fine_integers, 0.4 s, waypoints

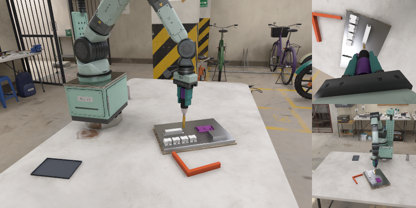R 435 -67 932, -1 -1 -100, -80 60 0, 33. Camera 550 -932 1271, -25 89 -37, 97 26 -2
43533,-6711,93206,13989,-28006,25,3289

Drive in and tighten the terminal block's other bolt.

43500,-6730,93260,17422,-26010,45,0
